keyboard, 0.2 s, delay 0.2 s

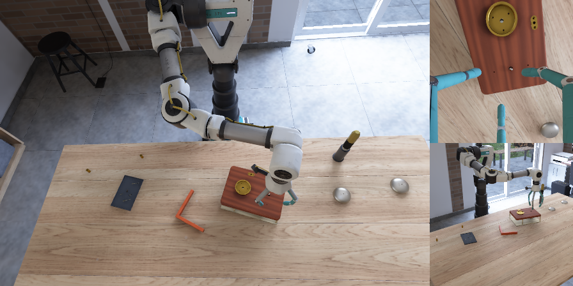R 133 914 285, -1 100 0, 86 1 51, 84, tips 0 -48 199, 42 24 199, -42 24 199. Base. Camera 1808, -8 86 50, 100 9 0

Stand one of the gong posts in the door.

> d6 f2 j1 B 0 4 0.0
